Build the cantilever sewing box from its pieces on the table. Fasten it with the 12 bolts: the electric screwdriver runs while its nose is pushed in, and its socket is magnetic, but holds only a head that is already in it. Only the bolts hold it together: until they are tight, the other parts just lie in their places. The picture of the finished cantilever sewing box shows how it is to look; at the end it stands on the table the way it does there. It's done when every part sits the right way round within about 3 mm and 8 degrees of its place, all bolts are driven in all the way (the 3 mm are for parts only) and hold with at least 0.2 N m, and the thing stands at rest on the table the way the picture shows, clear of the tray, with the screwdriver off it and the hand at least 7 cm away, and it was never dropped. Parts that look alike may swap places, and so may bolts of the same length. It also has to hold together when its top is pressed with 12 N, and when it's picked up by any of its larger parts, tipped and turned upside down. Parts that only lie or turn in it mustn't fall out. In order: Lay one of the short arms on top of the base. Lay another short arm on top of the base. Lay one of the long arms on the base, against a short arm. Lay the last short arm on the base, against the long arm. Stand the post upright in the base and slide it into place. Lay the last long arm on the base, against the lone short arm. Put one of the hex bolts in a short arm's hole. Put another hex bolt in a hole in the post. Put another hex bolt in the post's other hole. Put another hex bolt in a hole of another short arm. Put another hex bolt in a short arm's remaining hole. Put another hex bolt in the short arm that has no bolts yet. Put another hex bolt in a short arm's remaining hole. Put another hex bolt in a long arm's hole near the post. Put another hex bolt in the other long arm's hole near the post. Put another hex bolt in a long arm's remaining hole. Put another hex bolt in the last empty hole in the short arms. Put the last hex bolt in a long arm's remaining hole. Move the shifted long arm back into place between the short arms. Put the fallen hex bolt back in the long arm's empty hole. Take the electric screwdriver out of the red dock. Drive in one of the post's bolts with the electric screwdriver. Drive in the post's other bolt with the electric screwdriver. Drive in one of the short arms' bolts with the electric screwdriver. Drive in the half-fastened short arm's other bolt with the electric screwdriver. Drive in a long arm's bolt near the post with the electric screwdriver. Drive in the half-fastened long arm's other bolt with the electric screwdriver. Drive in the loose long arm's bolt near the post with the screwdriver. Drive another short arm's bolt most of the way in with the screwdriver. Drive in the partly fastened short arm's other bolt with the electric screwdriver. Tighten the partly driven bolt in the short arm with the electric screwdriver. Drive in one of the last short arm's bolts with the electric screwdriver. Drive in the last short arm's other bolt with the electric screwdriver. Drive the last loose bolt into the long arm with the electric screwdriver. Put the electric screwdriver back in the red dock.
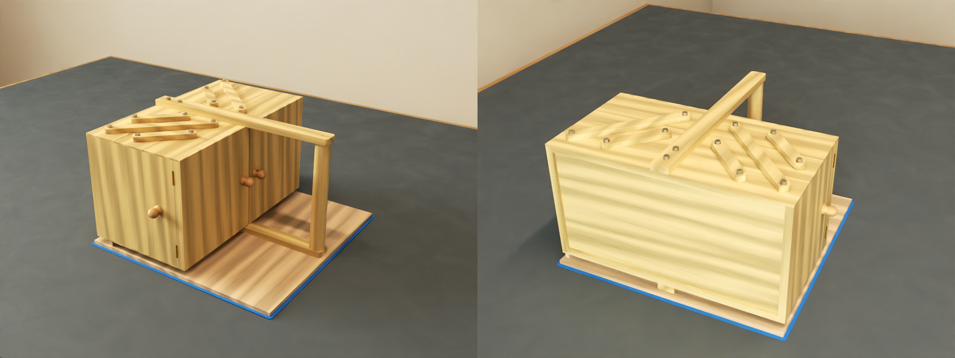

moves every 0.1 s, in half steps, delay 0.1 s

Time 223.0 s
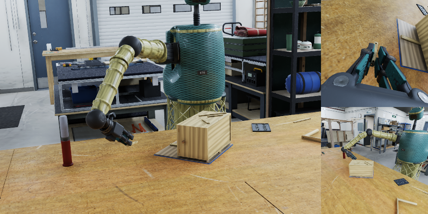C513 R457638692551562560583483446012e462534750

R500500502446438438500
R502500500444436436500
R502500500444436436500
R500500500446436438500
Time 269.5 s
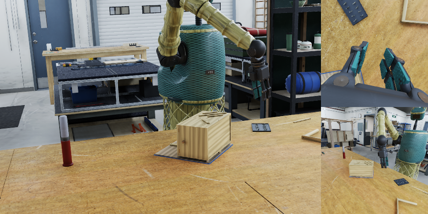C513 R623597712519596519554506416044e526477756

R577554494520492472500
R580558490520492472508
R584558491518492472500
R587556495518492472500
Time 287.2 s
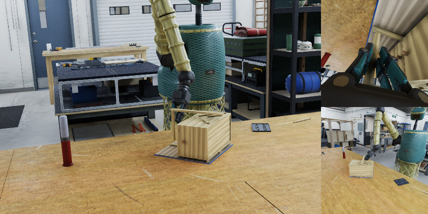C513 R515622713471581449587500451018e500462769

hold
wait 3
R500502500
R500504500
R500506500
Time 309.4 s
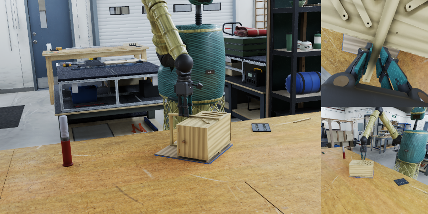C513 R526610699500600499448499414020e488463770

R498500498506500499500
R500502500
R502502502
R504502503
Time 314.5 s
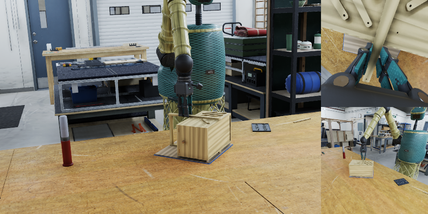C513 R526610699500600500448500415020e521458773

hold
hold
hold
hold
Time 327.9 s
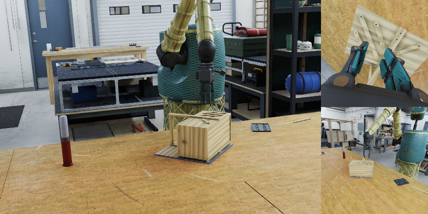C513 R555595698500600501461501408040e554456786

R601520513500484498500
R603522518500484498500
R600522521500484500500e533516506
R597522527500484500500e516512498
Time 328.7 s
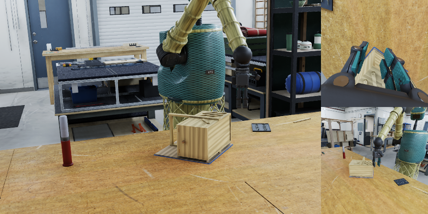C513 R598605706499600500483500401040e569462787

R595526543500484500500e517518492
R591524546500484500500e515516492
R590524548500484498500e510516487
R588526550500484498500e510520485
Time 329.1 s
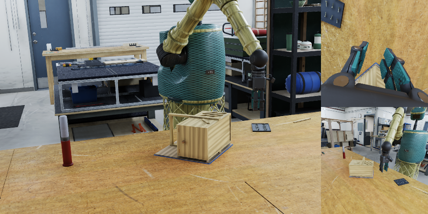C513 R618610715499600500495500400040e574466786

R586524552500484498500e514522488
R585522556500484498500e521520495
R585522560500486498500e525522495
R580524563500486500500e525524497
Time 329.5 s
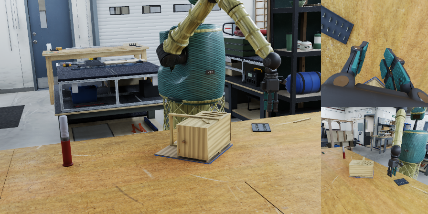C513 R637615726499600500507500400040e577471784

R576522563500486500500e523524495
R576522567500486498500e519526490
R576522569500486498500e522528489
R576522569500486500500e518534482
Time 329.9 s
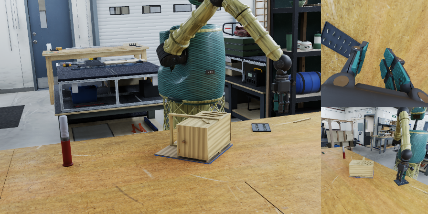C513 R654620740499600500517500401040e583476783

R573520570500486500500e516534482
R567518573500486498500e516534484
R567516575500486498500e522534489
R566516577500486498500e525538491
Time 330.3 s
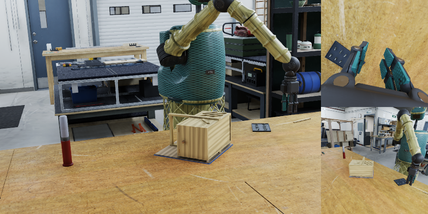C513 R670625755499600500527500404040e588483780

R564520581500486500500e528542490
R560522581500486500500e527544492
R558520582502486498500e529544494
R555520584502488498500e529550492
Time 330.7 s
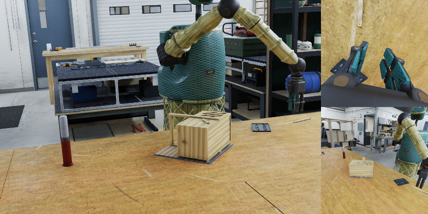C513 R684629772499600499537500407040e594492778

R556520582500488500500e531554494
R550524577500488500500e531556496
R544524566500490498500e527552497
R534522551500494498500e518552488
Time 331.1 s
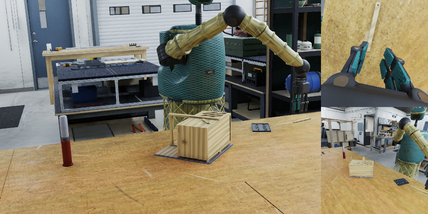C513 R695633789499600500546500411040e601503778

R522520535500496498500e510548483
R514518520e506536485
R505514509500498500500
R500508502
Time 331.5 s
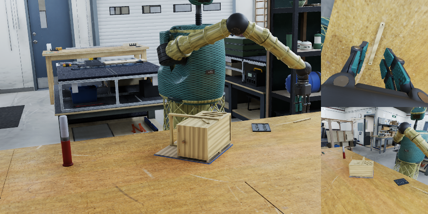C513 R701638797500600500549500413040e604513775

hold
hold
R500500500
hold
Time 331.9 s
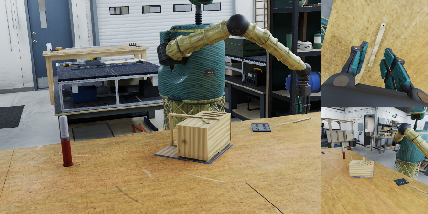C513 R701639797500600500549500413040e604514775

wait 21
R500502500500500500495e497508496
R502510500
R502522498500502500486e501526490
R504532499e504538484
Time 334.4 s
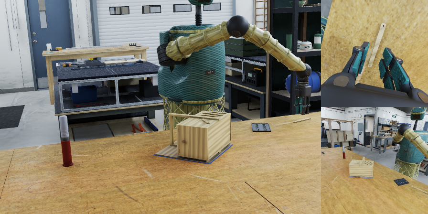C513 R701640797500600500549500413031e604516775

R506538499e504544484
R506536501500500500496e504540488
R502528502
R500518502
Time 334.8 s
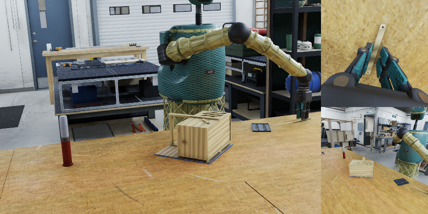C513 R702648797499600500549500413022e605524772

R498510500e499510496
hold
hold
hold
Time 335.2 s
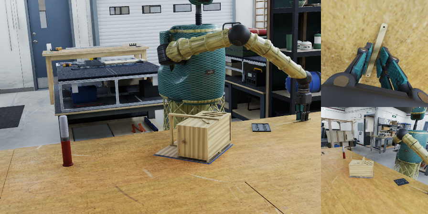C513 R702650797500600500549500413022e605527771

R500500502
hold
hold
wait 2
R500500500500500500478
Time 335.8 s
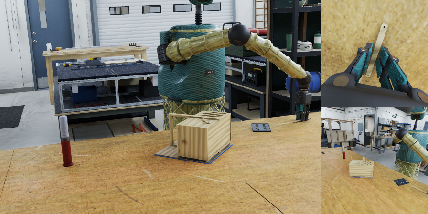C513 R702650797500600500549500413022e605527771

hold
hold
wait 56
R500498500
R500492500
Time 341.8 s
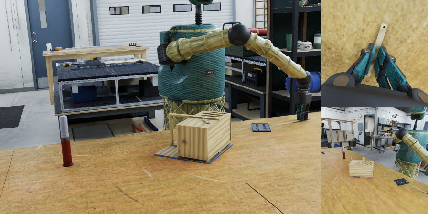C513 R702650797500600500549500413012e605527771

R496482497
R491472495500498502500
R481462489499496506500
R470454484499496510500e479472489
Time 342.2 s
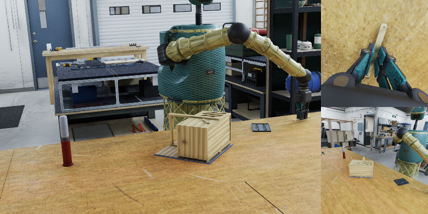C513 R701647797499600500549500413012e604524771

R457448474498492514500
R442444468498490518500
R432442467497488520500e465456487
R432440467497488522500
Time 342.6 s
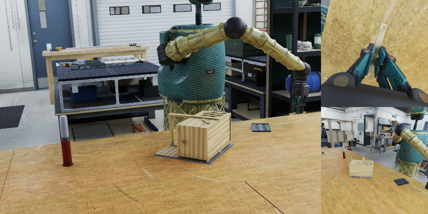C513 R692636792490600498554503416012e598516768

R430442467497488524500e467462490
R430442465497488526500
R430442463497488524500e469462494
R428440462499488524500
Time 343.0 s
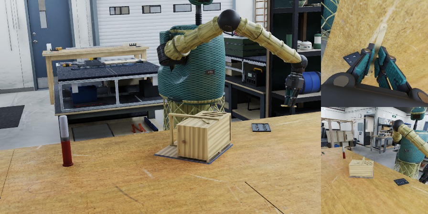C513 R677623784476597494560510421012e590506766

R428440462499488524500e465462493
R430442465499488526500
R430442467501488526500e468466498
R428442466501488526500
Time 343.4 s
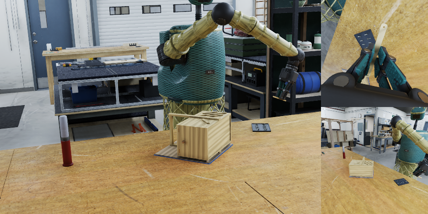C513 R662611776461591490564519426012e582497765

R426442464501488524500e462466497
R426440464501488524500
R428438462501490526500e462466499
R426438462501490526500
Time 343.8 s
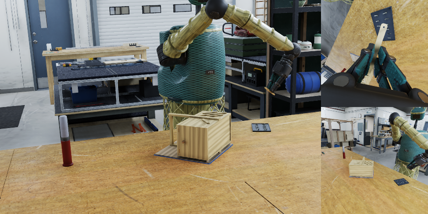C513 R647598769447584486567531432012e574489764

R426440462503490525500e462468499
R428440462503490525500e471456518
R428442462503490527500e483440540
R428442464503492527500e494428560
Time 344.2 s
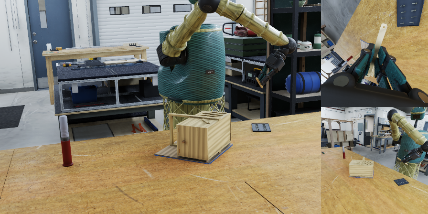C513 R631585761435574483565543438012e566481765

R428442464503492527500e491436555
R428438462503492525500e492440558
R431438461505492525500e499440566
R435438461505492525500e502446565
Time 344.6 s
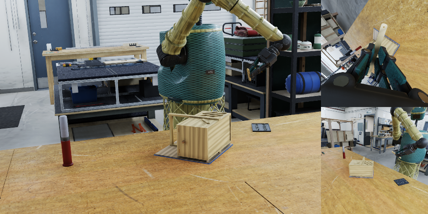C513 R616573753423561480560556443012e563467777

R434440463505492525500
R430442463505494527500e497460552
R427440460505494527500
R428434462505494525500e485468536
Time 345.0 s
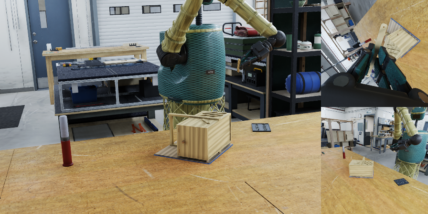C513 R601560745415548479551569448012e562457788

R432436463505494525500e494468548
R434442463505496523500
R445450471505496521500
R455460478504496519500
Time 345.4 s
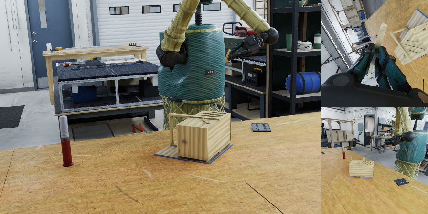C513 R586547737408533477540578453012e559451797

R466472481502498514500
R481482487501498508500
R491490491501498504500
R497496496
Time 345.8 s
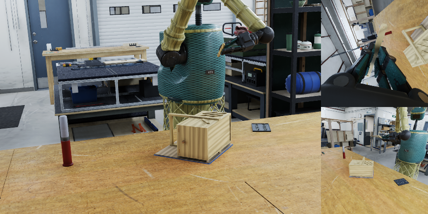C513 R579541733406525476533583456012e557449799

hold
hold
hold
hold
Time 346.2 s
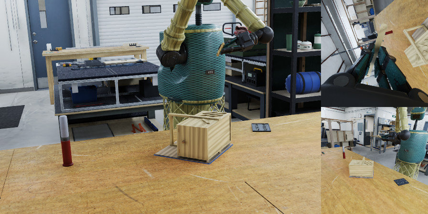C513 R578540733406524476533584456012e557449799

hold
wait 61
R500496500
R500490500
R500486500498502500500
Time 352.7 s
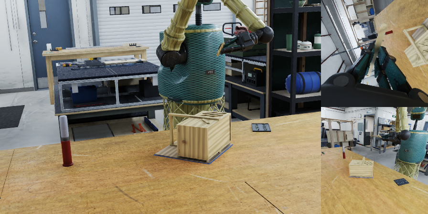C513 R578540733406524476533584456012e556448799

R500486498496502497500
R497490492493502493500
R492494487489504489500
R488502482484506486500e481496493
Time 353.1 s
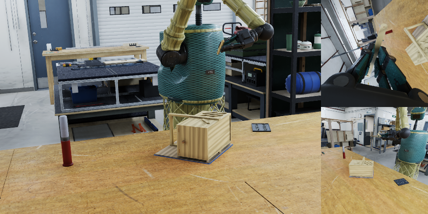C513 R578537731406526476535581452012e555447800

R487512478480508481500
R485522474477510479500
R484526472475512477500
R482528471473512474500e476500485
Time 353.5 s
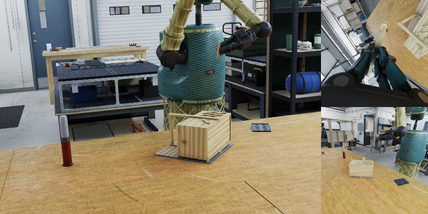C513 R575540726409535478541567438012e552447799

R482528469473512474500
R480530469475514475500
R482530471477514475500
R484530472477516477500e474502482
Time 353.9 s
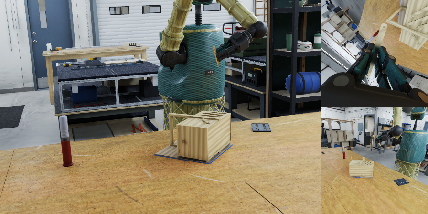C513 R571547720415548479544545423012e548447796

R483530474475518477500
R484530472477518477500
R484532472477518477500
R486530472479518475500e472504480
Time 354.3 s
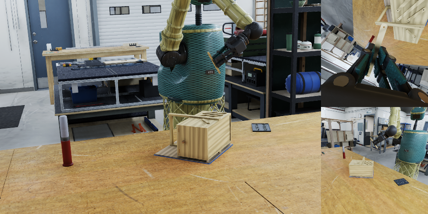C513 R567553713421558481539523411012e544448792

R484528470479520475500
R482530469479522477500
R484532472481522477500e476508481
R486530472481522477500
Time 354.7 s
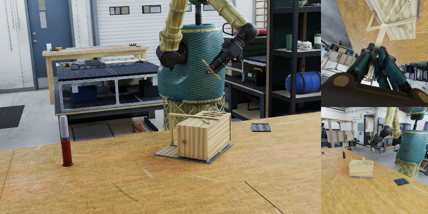C513 R563560707429568483526503404012e539449788

R482528469481524477500
R480528471483524478500e470508482
R481528475483524478500
R483528476483526478500
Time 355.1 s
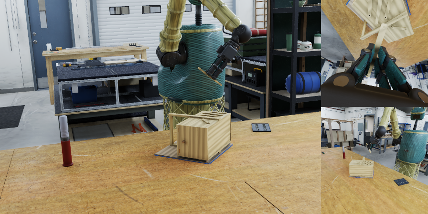C513 R559567701438577485508487401012e533451784

R485528476485528478500e472508480
R485528476487528478500
R483528474486528480500
R482528471486528480500e489508489
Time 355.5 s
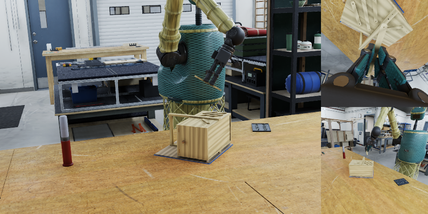C513 R556573695448585488485477404012e528452780

R484530472487528478500e512504498
R484532472489528478500e532502504
R484530472490530481500e540504503
R484528472490530481500e540508499
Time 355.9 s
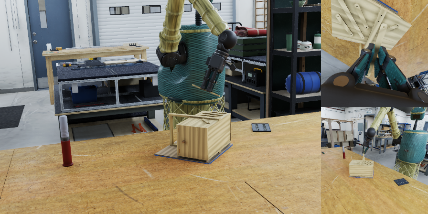C513 R552580689459591491460473412012e530454779

R484528472490530481500e537510497
R484528472492532481500e533514492
R482528471494532481500e530518488
R482530469494532481500e526520483
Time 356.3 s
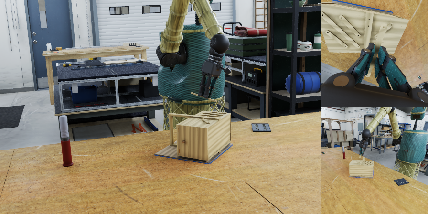C513 R548586683471595494437476426012e538456778

R482528471494532481500e522522483
R481528473496532481500e523524481
R483530474498532484500e519526478
R483530474498532484500e514528474
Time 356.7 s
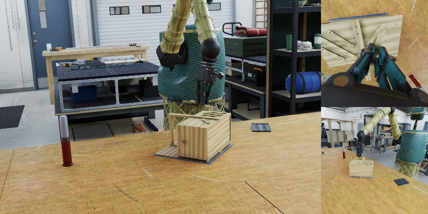C513 R544593677483599497419484444012e543461774

R484528472498532484500e506528473
R485528474500530484500e502528472
R487528476500528486500e506530473
R490530483502522488500e513530478
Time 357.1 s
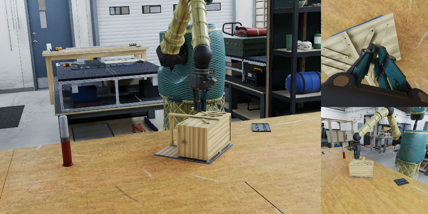C513 R541599671494600499407494465012e545468768

R496528487501516492500e518528482
R497526494501510496500e516522486
R496524497
R496518499
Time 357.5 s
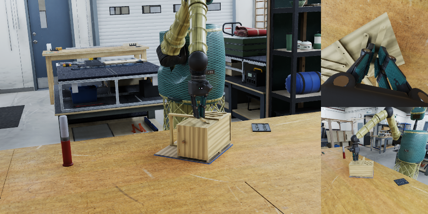C513 R540605668499600501403500475012e548473763

R498512500
R502506502
R502502502
hold
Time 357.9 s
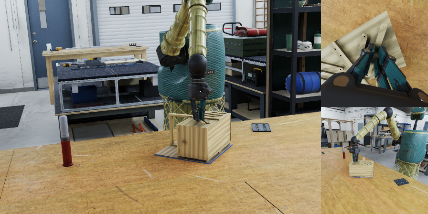C513 R539608668499600500403500475012e548475762

hold
hold
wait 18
R502500500
R502502498
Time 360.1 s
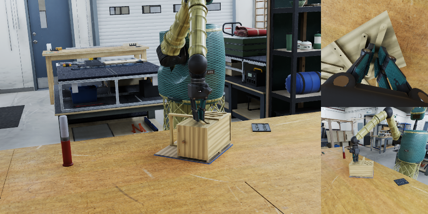C513 R539608668499600500403500475012e548475762

R502504498
R502506498
R502506500
R500504500
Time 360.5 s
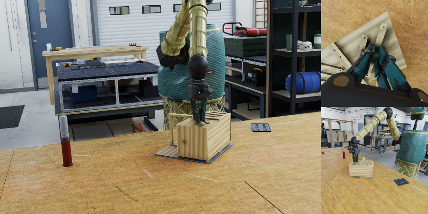C513 R540609668499600501403500475012e548476762

hold
hold
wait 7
R502502502
R502504502
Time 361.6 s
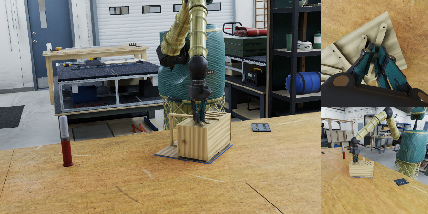C513 R540609668499600500403500475012e548476761

R500504500
R500504500
hold
R500504502
